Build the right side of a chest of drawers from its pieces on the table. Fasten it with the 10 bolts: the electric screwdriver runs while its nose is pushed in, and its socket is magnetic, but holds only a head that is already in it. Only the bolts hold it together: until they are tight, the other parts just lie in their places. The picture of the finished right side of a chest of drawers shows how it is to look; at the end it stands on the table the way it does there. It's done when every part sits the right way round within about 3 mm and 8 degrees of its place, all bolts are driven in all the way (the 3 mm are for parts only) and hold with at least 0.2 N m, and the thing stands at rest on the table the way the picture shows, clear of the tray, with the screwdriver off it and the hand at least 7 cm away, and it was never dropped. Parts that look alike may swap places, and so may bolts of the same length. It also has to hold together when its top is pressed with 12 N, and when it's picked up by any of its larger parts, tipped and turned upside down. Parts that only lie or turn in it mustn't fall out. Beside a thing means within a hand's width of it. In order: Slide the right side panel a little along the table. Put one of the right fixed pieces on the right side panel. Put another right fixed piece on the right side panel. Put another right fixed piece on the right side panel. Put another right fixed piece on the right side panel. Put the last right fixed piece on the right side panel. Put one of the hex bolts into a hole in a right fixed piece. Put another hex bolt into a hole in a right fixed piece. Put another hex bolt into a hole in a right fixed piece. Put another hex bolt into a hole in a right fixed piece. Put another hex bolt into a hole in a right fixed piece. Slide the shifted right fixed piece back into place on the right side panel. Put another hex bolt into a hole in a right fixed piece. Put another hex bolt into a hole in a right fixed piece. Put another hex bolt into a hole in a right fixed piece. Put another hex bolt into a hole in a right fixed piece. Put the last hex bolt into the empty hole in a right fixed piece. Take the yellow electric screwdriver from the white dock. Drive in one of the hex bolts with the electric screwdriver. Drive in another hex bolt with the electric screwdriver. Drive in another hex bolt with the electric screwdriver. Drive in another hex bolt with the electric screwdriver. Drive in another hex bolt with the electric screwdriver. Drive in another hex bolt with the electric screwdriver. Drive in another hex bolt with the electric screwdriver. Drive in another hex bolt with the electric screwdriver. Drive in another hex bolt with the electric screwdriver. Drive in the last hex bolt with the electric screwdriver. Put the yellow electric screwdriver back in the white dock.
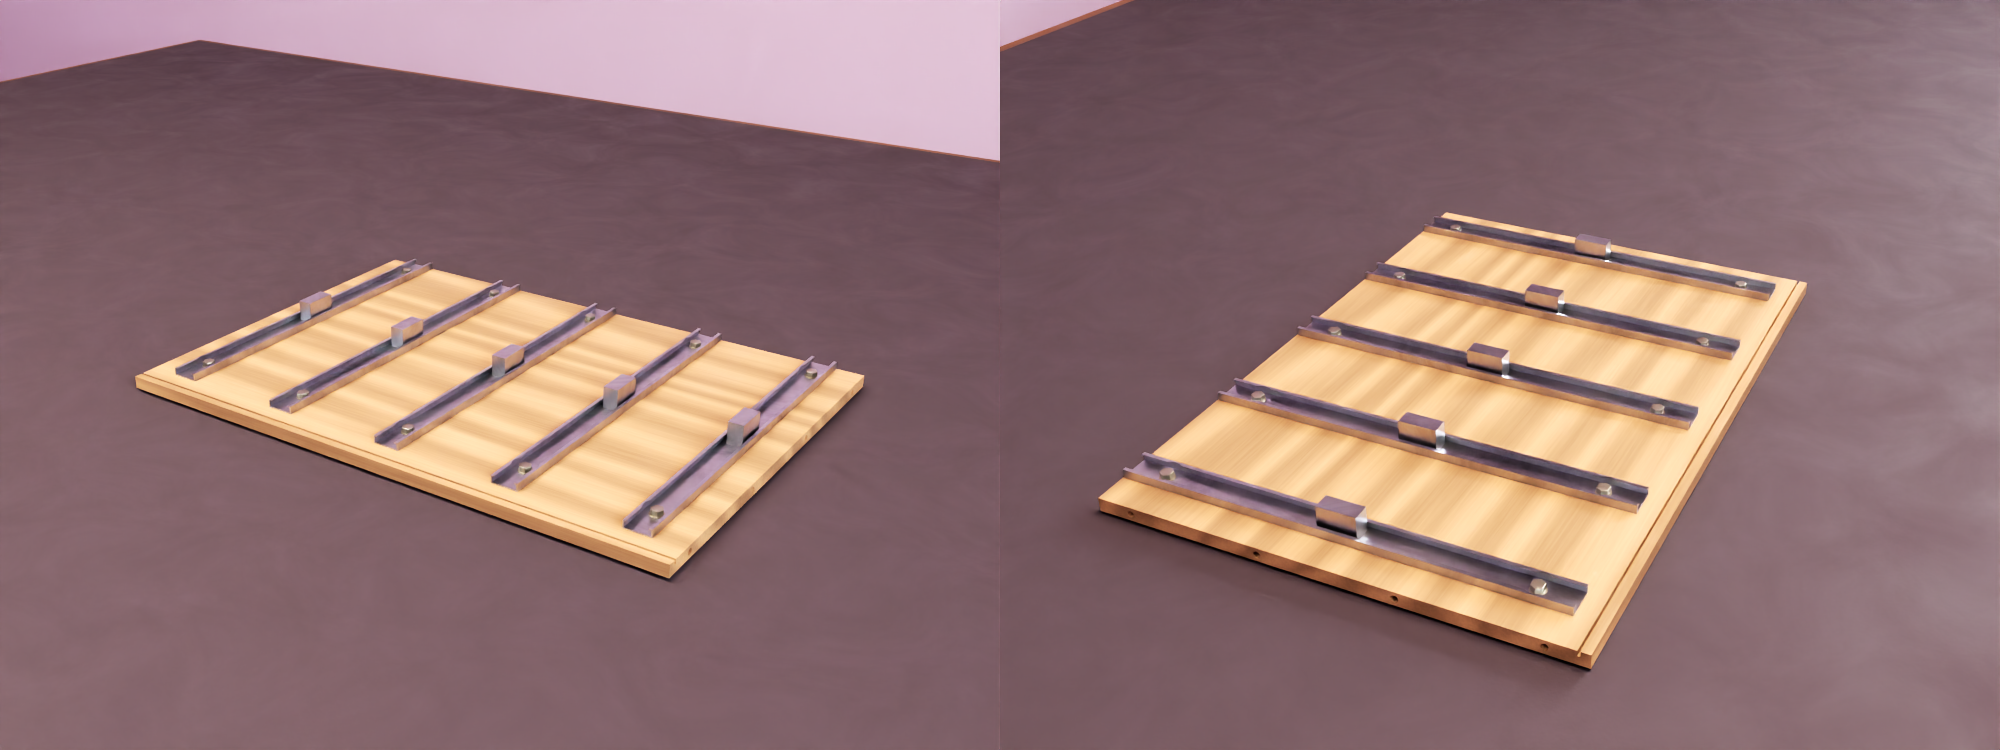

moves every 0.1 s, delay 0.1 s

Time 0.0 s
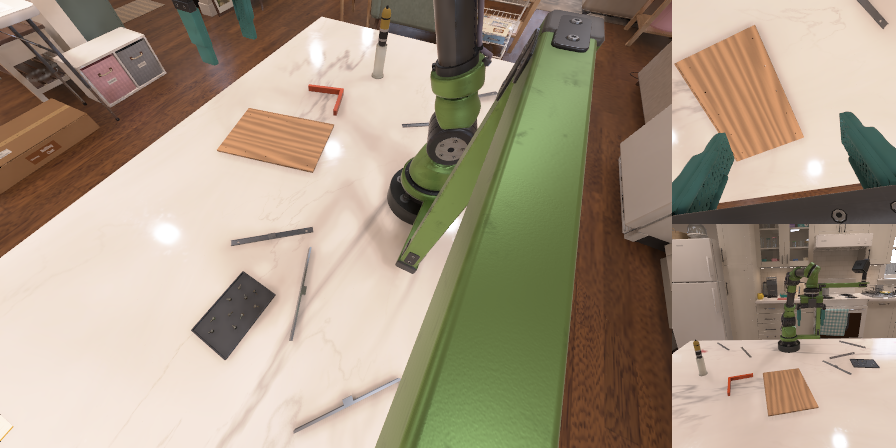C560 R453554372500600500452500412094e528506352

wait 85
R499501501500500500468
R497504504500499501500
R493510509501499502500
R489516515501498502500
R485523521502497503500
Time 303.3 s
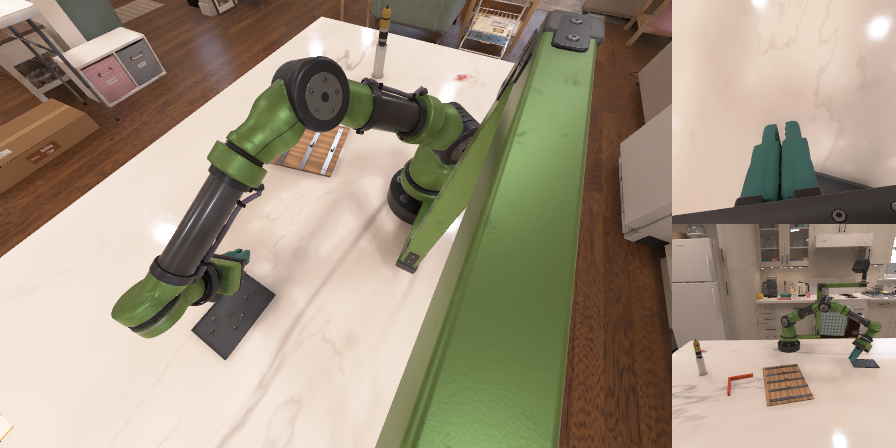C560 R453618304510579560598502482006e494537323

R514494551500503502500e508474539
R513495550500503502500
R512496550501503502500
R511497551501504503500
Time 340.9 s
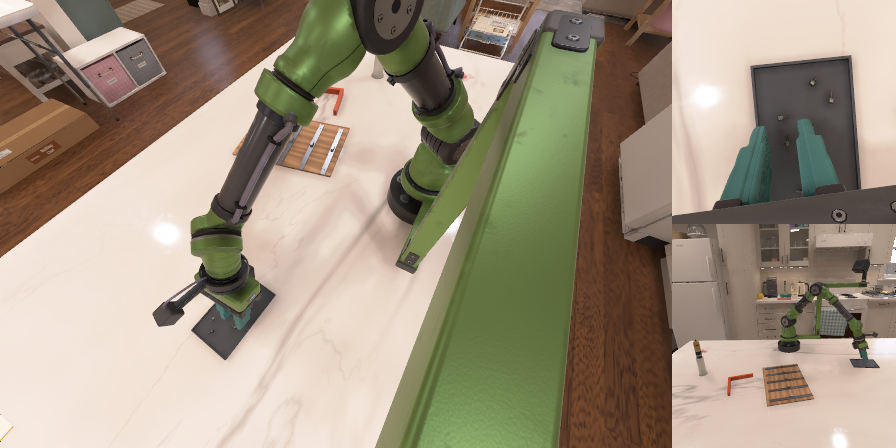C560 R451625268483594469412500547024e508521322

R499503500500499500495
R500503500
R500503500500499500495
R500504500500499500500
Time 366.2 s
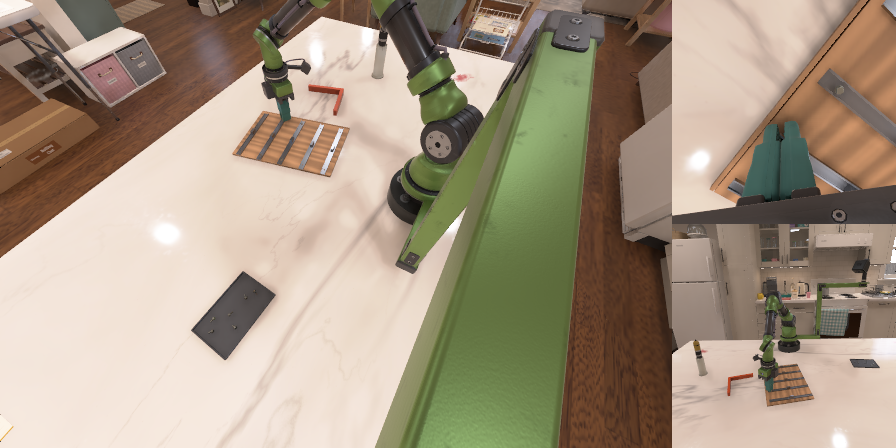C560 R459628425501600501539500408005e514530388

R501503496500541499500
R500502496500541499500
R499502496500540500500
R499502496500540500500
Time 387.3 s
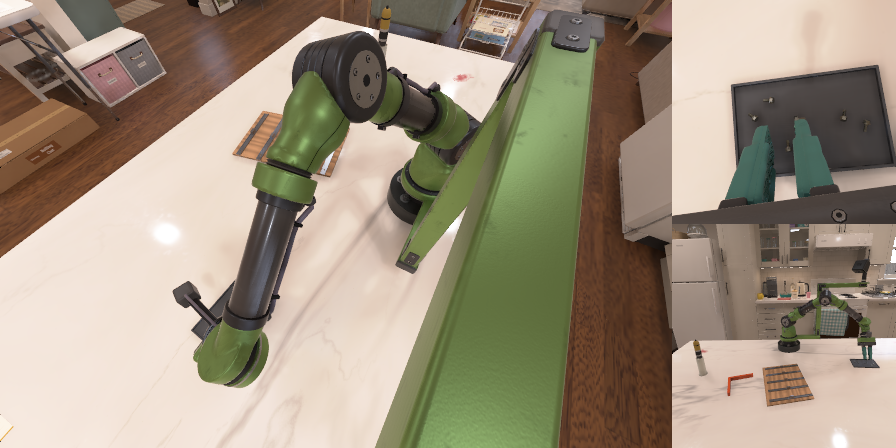C560 R447625266456587525550500587021e501535311

R501503500
R500504501500501500495e494505503
R500505500
R499505500
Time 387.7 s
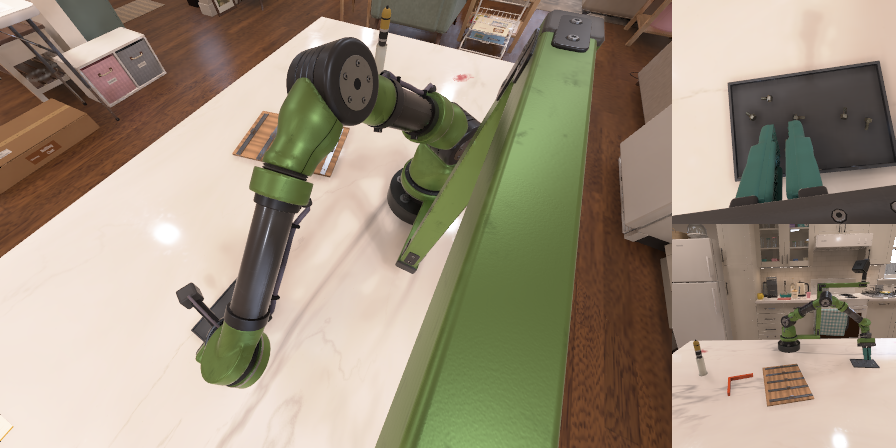C560 R448627266457587525551500586011e499536312

R499505500
R500504500
hold
R500501500
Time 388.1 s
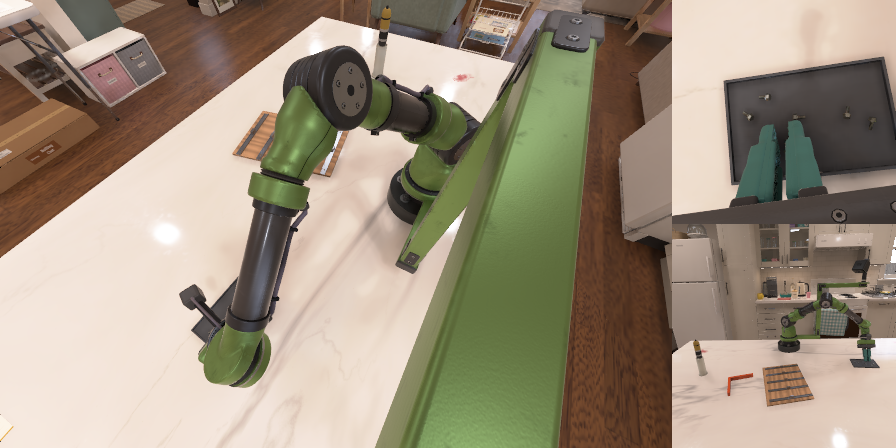C560 R448629266457587525551500586011e498538312

R500501500500500500497
hold
hold
hold
R500500500500500500497
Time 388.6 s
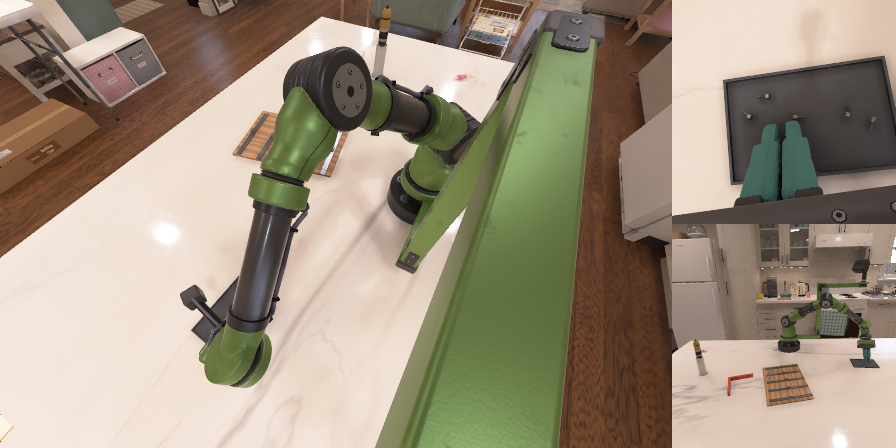C560 R448629266457587525551500586007e498538312

hold
hold
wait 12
R500498500
R501495500
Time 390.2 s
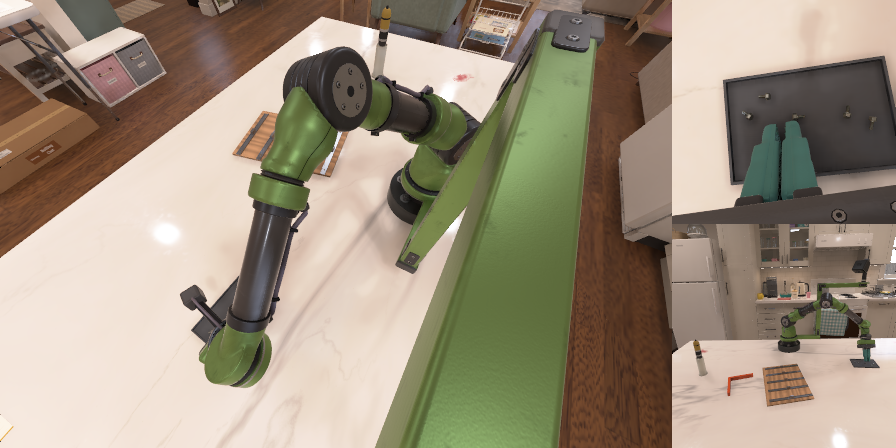C560 R448629266457587525551500586006e498538312

R502490503500501500500
R503486507499503499500
R504483516498505498500
R505482527498508497500
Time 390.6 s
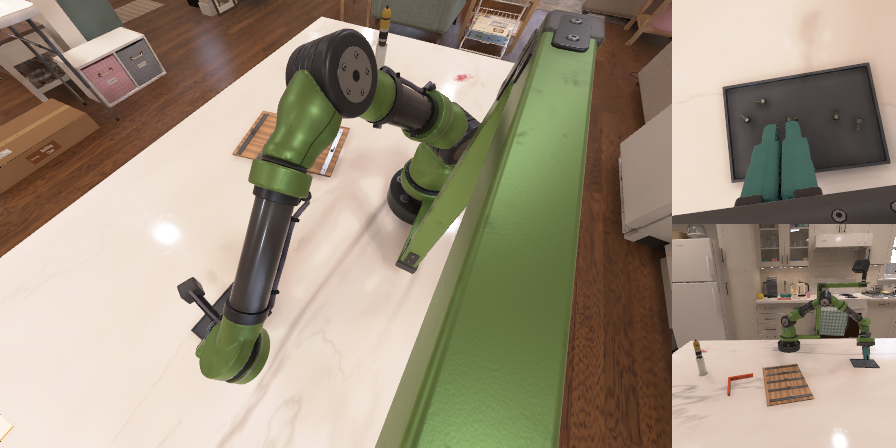C560 R449624268458587526554501584006e499535313

R506484537497512496500e502481530
R507488545496515495500
R508490549496516496500
R510492550496516497500
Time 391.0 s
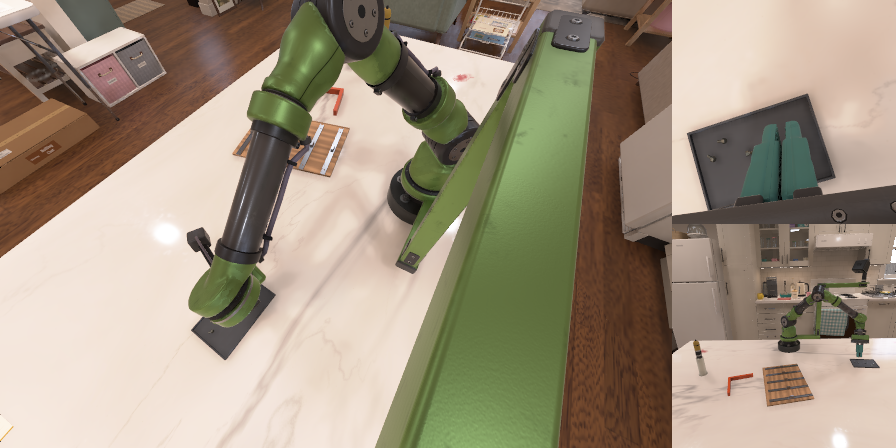C560 R451618285468591528568501573006e501527325

R511493551496517498500
R512493551496517498500
R512494551496517499500
R511496551497517501500
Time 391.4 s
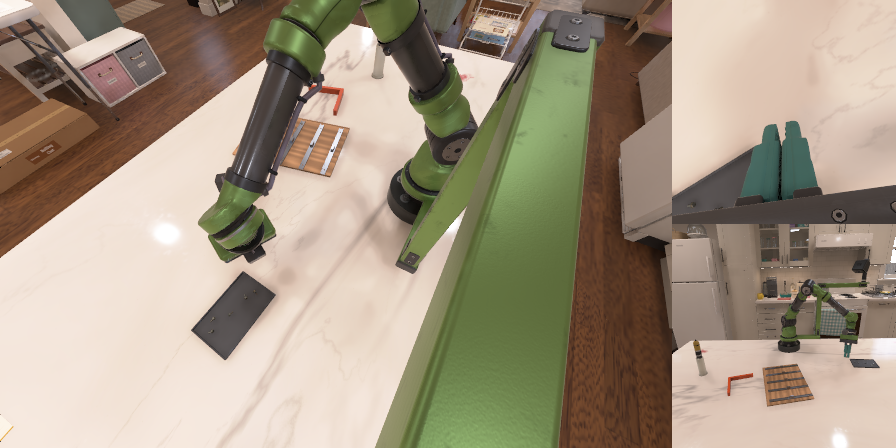C560 R456615306477593528584504555006e507518339

R510497551498517502500
R509498550498517502500e519488521
R509499550499517503500
R510500551500517503500
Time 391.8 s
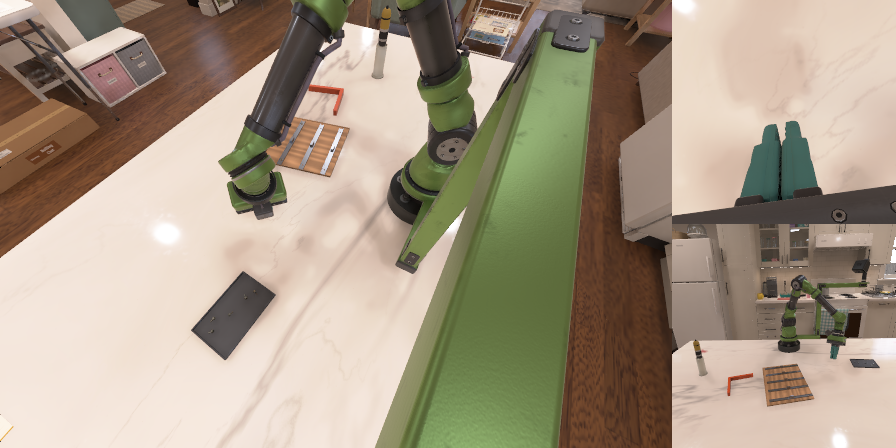C560 R460614328482594530594508532006e516512349

R511503551500517504500
R511507550501517504500
R511508549503517505500
R512507550504517505500
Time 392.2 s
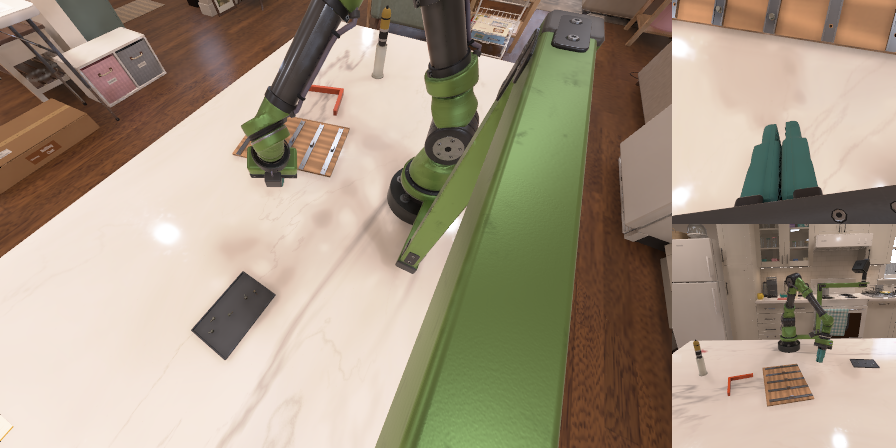C560 R465616350484592535599514507006e523508353

R512506550505518505500
R511506549506518505500
R509508547506517505500
R509510545507517504500
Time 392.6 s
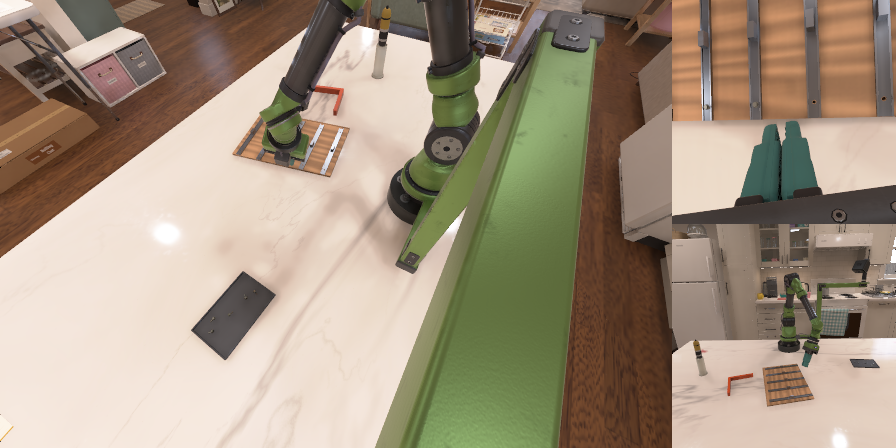C560 R470619371488588545596522483006e525508356

R507512539507514503500
R504514530506511502500
R502513519504507502500
R501510508502504501500
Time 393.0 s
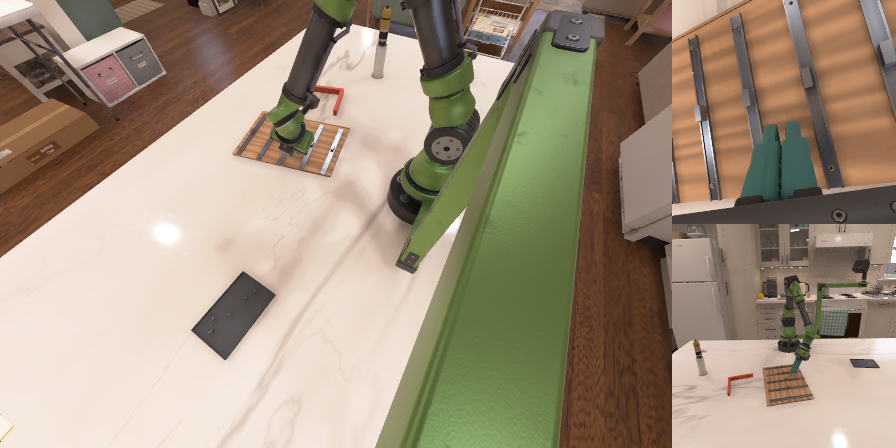C560 R472625386494584555590529466006e518512360

R501507502
R500504501
hold
hold
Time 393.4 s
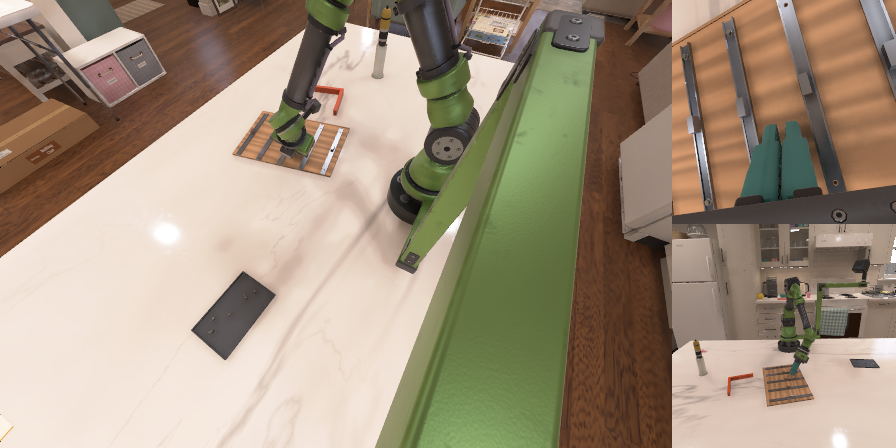C560 R472627387494583555589529465006e516513360

hold
hold
hold
R500500500500500500505
Re500501504
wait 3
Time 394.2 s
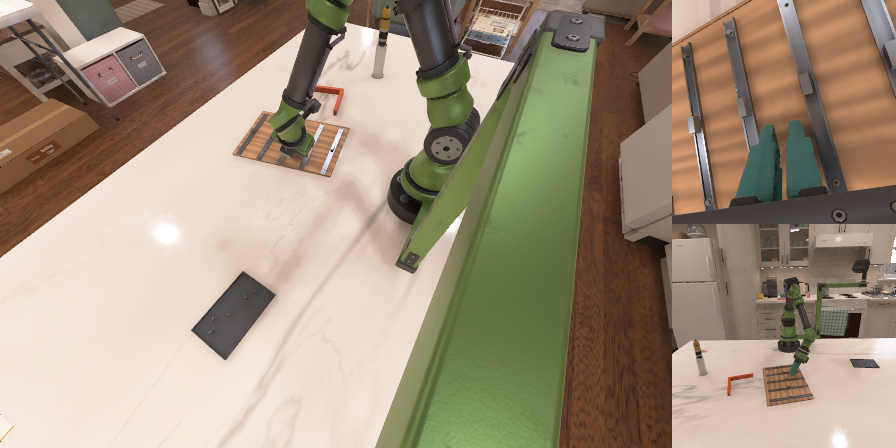C560 R472627387494583555589529465011e516513361

R500500499501500499500
R500499499501500496500
R499499499502499492500
R498499499504499488500
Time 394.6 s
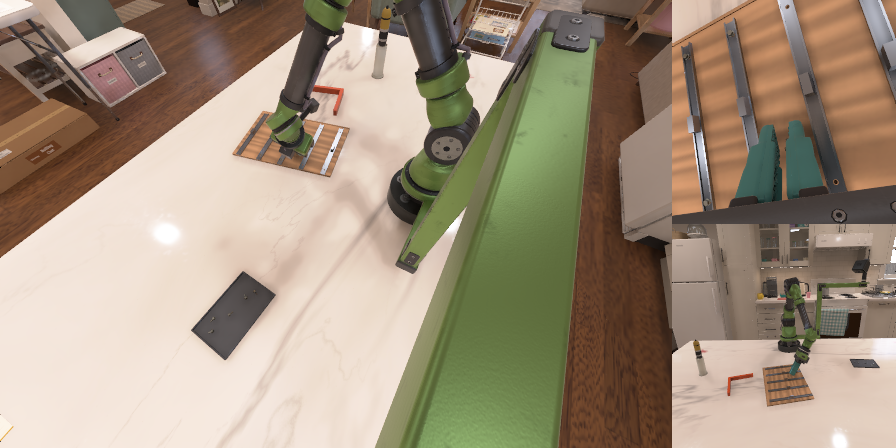C560 R472626387498583556590526466011e516514361

R498498498507499485500
R498497497509498482511
R498497496512498483500
R499498496515498485500
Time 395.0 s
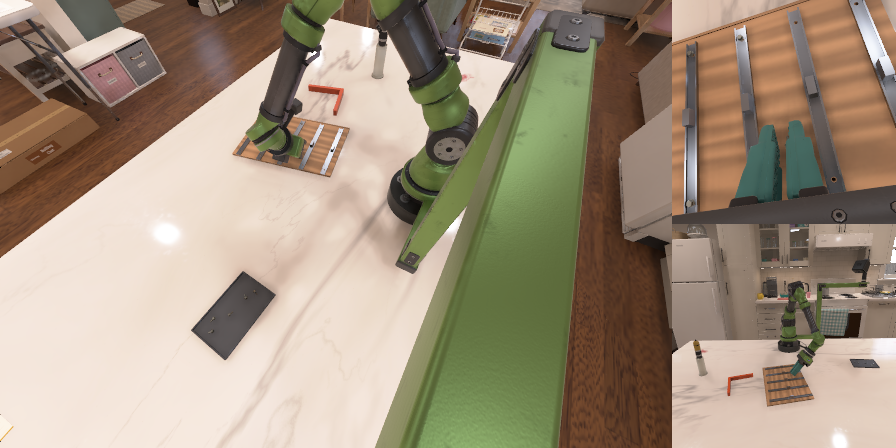C560 R471626386514575565595508470011e508518359

R499498496518499488500
R499499496520500491500
R499500497520500493500
R499500497519500494500
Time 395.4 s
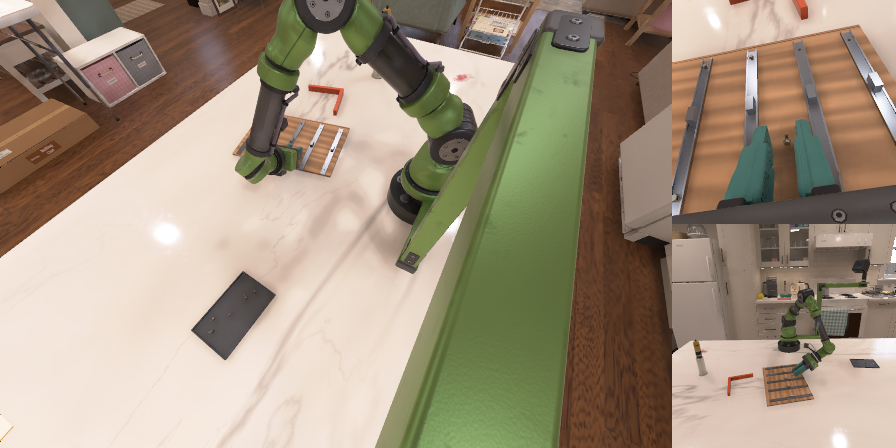C560 R471625384525552582596500471022e497528350

R499499497517500495500
R500500498513499496500
R500500500509499498500
R500500500506500499500
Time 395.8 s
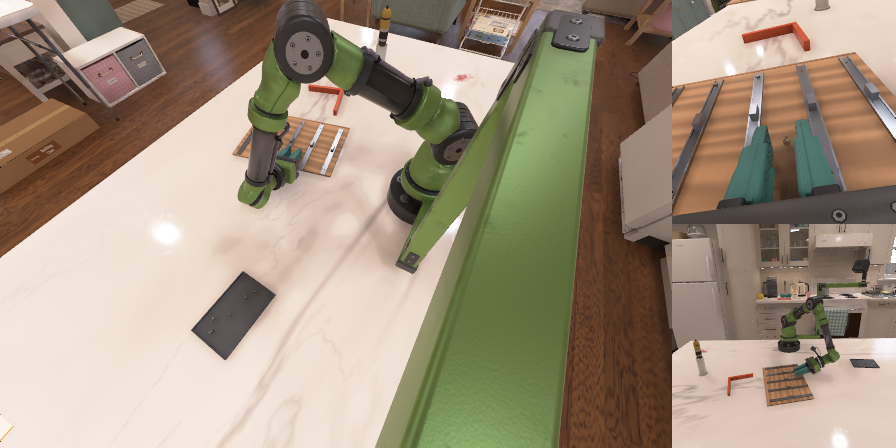C560 R471625383527531591596500472022e490538340

R499500500
hold
hold
hold
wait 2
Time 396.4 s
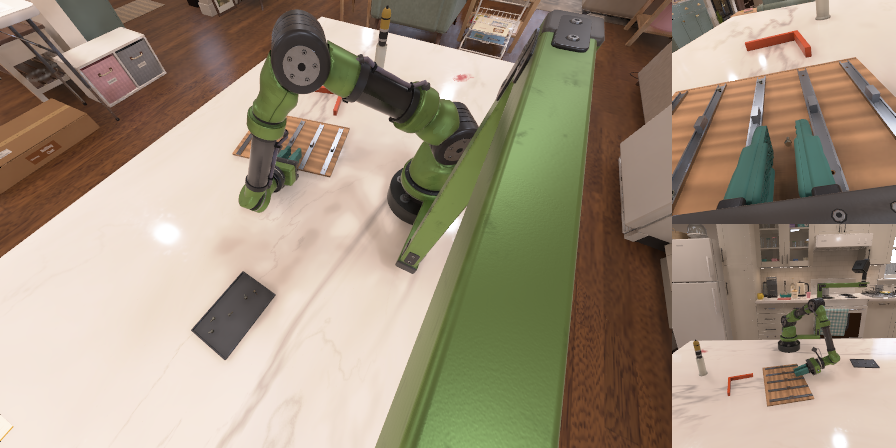C560 R470625383527527592596500472022e489540338

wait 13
R500500500500500500493
R501500501
R501501502500501500500
R501501503
R501501504500502499500
R501501503
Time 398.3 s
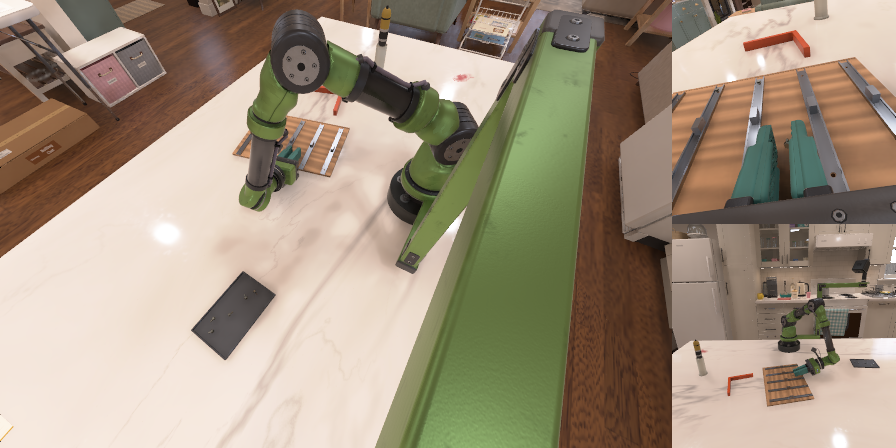C560 R471625384528527592596500471015e489540338

R501501503500501500500
R501501502
hold
R501501501
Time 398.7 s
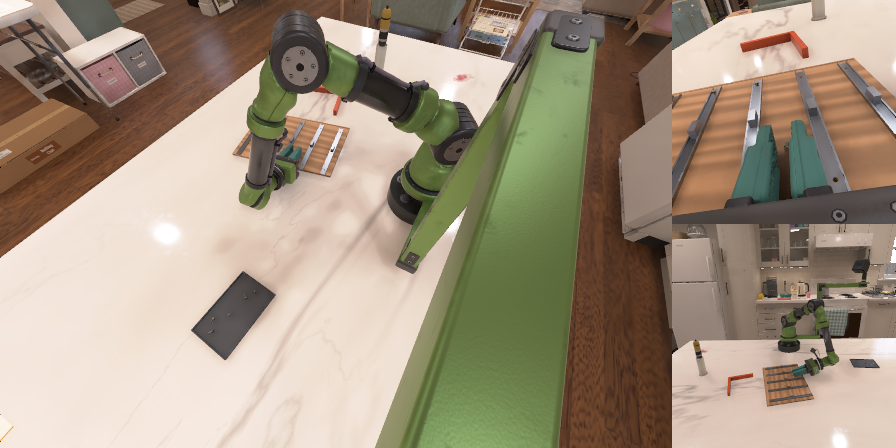C560 R471626385530527592595500469015e488541339

hold
R500500500
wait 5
R500500500500500500493
hold
hold
hold
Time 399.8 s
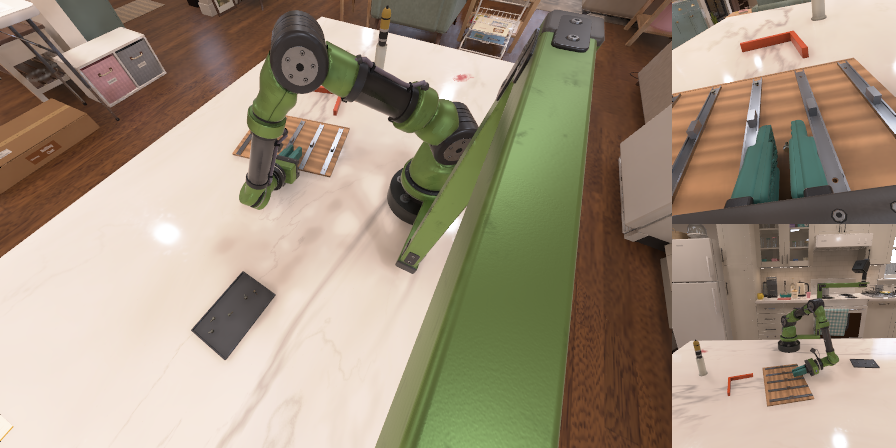C560 R471626385530527592595500469015e488541339

R500500500500500500497
hold
hold
hold
R500500500500500500497
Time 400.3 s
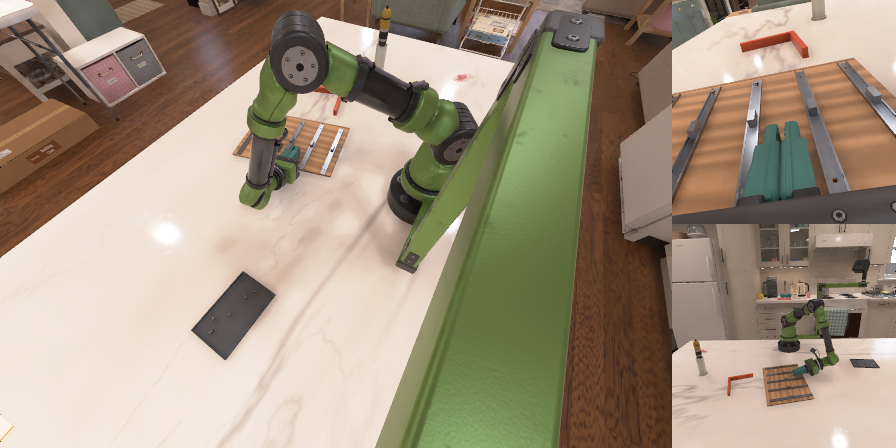C560 R471626385530527592595500469005e488541339

hold
hold
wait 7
R499498500
R499495500
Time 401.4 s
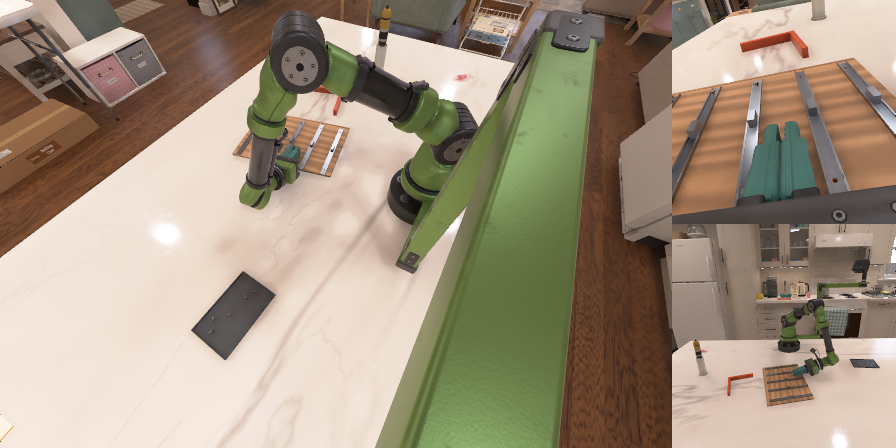C560 R471626385530527592595500469005e488541339

R499490500499500501500
R499486500497499501500
R496484500492497502500
R492485500488495504500e520471517
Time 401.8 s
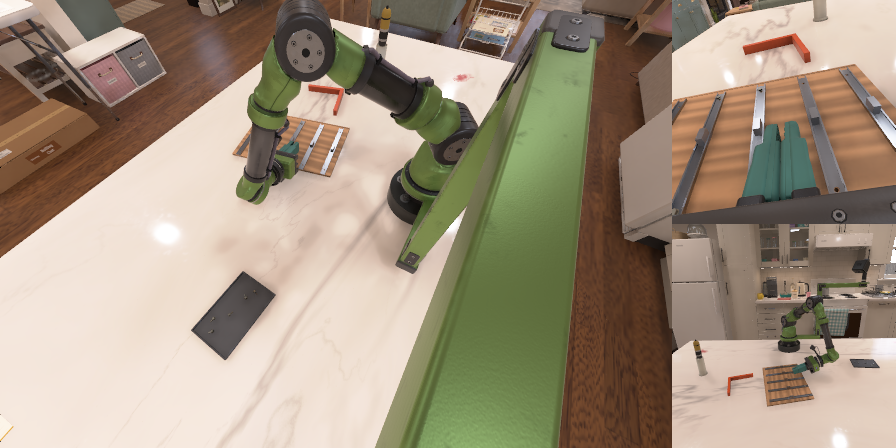C560 R470620385527533590596500471005e492534340

R488489501483493505500
R485493503479491505500
R484497503476489504500
R483498502475487503500
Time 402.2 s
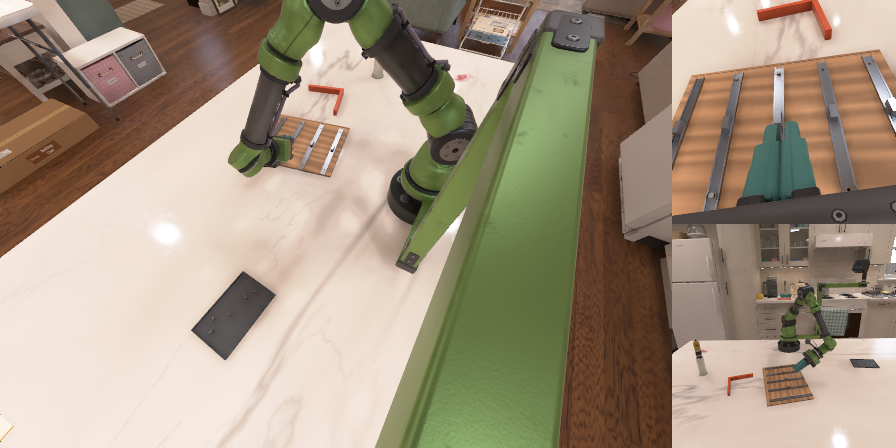C560 R465617386515556582598500482005e500524348

R482498502476485502500
R480498502476484502500
R479499502476483500500
R477499502477481498500
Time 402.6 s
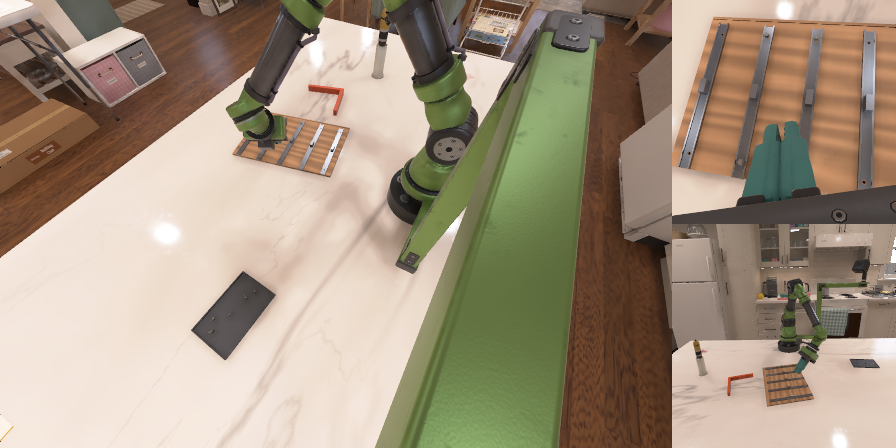C560 R456616387497584555600499507005e514514361

R476500502478479497500
R475502501479477495500
R474504501481474493500
R473505500483471492500
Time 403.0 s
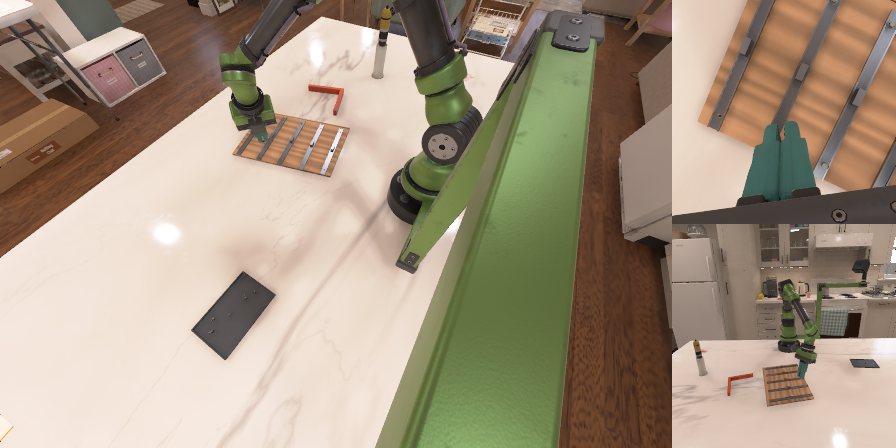C560 R447616388490596528594499535005e516516370

R473506499485469492500
R473507498488468492500
R477510498492472493500
R483511498495478495500
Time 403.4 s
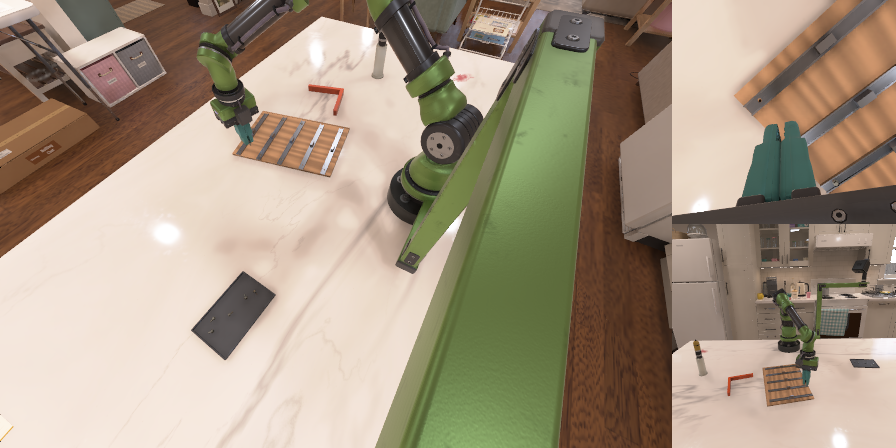C560 R436619387496600504570500572005e510528382

R490510498498486498500
R495507499500493499500
R498504499
R499502500500500500500
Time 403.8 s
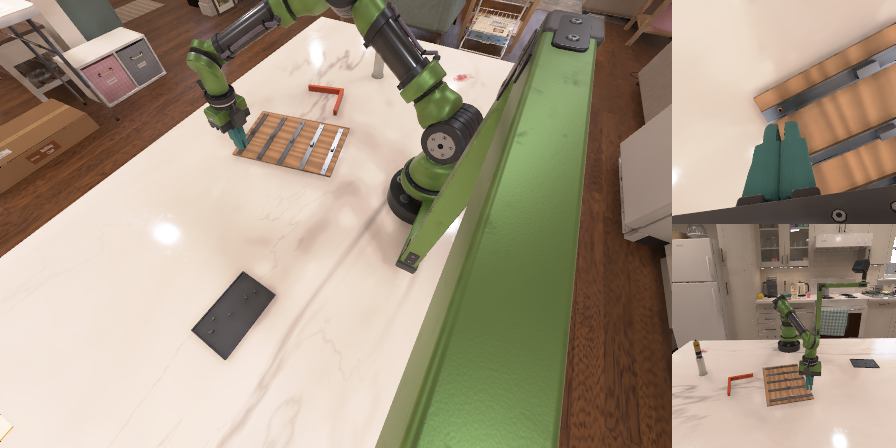C560 R432623387499600501556500583005e504536384

hold
hold
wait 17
R499500501
R496501503
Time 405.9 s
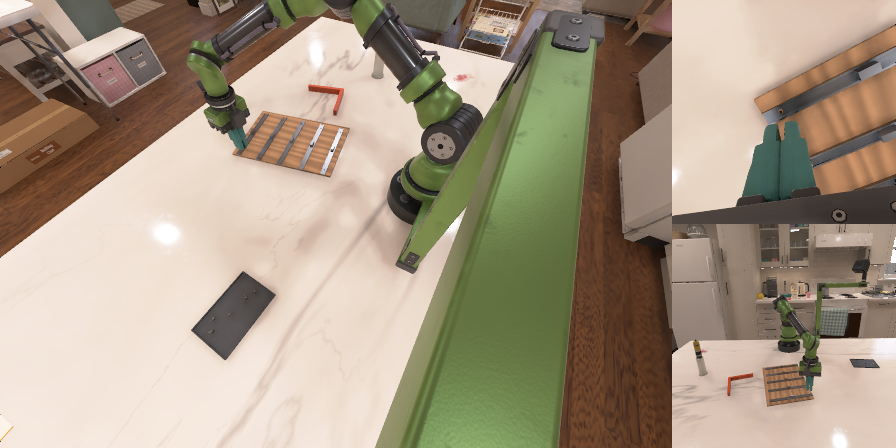C560 R432623387499600501556500583005e504536384

R493503505
R489505507
R488505507
R491505505
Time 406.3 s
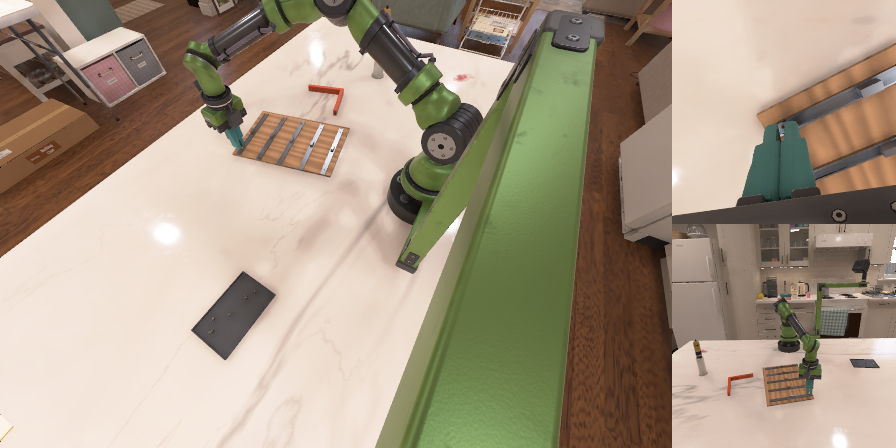C560 R428624389499600501556500583005e502539384

R494505503
R497505502
R500504500
R501502500
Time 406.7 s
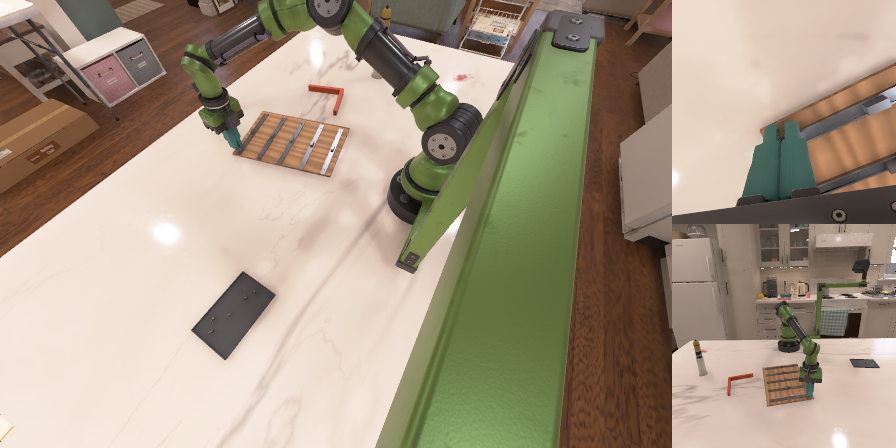C560 R426627390499600501556500583005e499543384

R500501500
hold
R500501500
R500501501
hold
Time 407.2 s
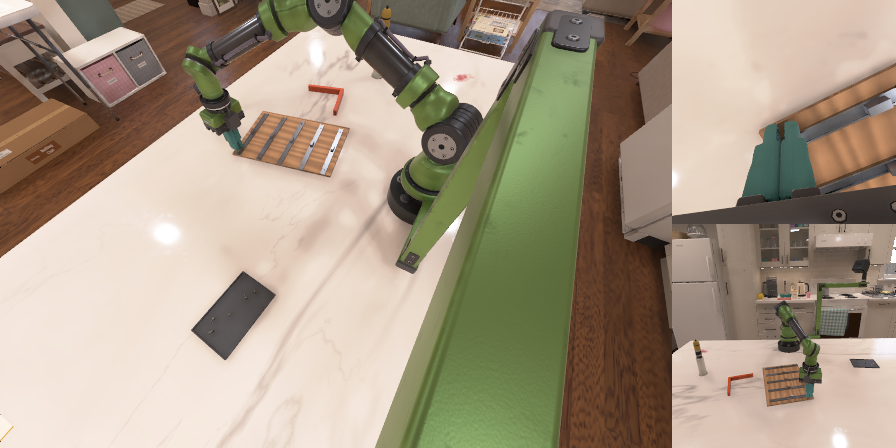C560 R426627390499600501556500583005e499543384

R501500500
hold
R501500499
hold
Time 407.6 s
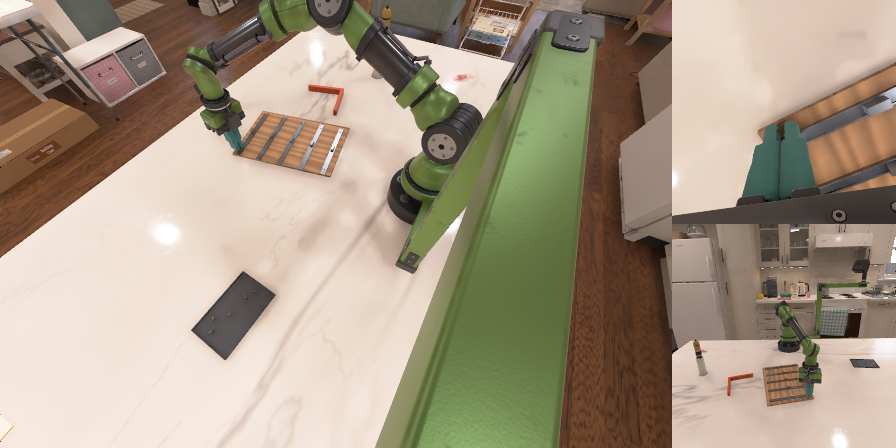C560 R426627390499600501556500583005e500543384

R500502500
R499503501
R499503500
hold
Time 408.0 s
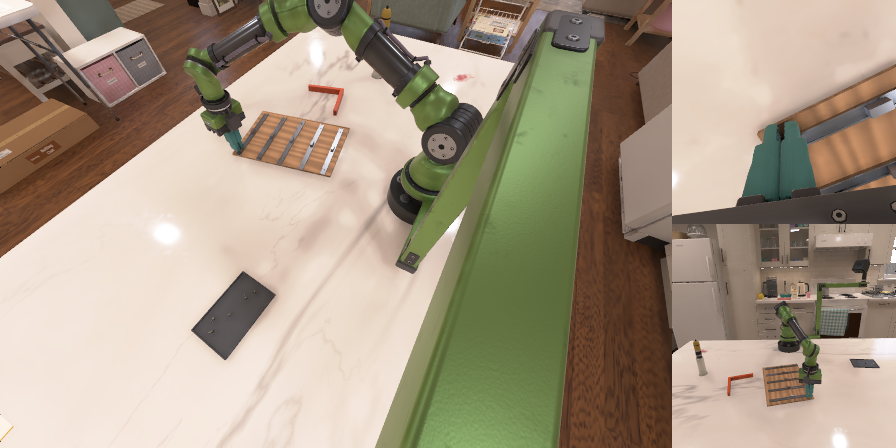C560 R426628390499600501556500583005e499543384

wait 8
R501502499
hold
hold
hold
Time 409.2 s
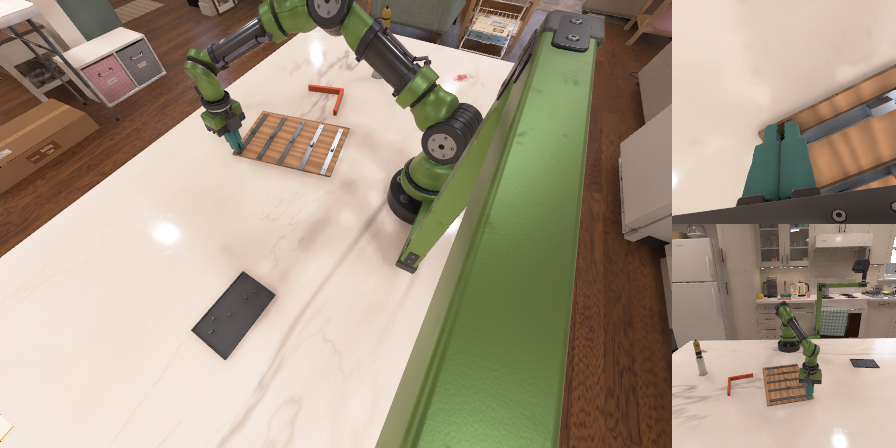C560 R426628390499600501556500583005e499543384

hold
R500501500
R499501500
hold
R499501501
hold
R500501501
hold
